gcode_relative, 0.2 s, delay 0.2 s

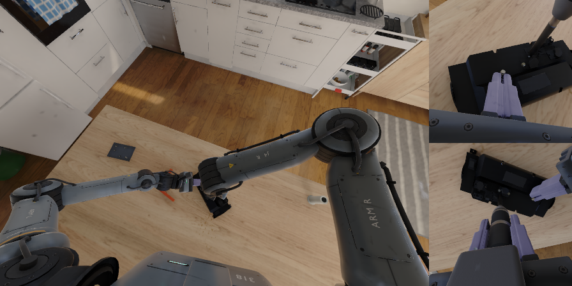R 264 11 192, -1 -2 -100, 33 94 -3, 30. L 294 93 66, 18 -74 -64, -97 -23 1, 2. Base. Head 10 68. Camera 216 10 859, 37 7 -93, 18 -98 0

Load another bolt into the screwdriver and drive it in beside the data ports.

T1 G91 G1 X0.0 Y0.0 Z0.0 A0.0 B0.0 C0.0 S1.1
T2 G91 G1 X0.0 Y0.0 Z0.0 A0.0 B0.0 C0.0 S3.0
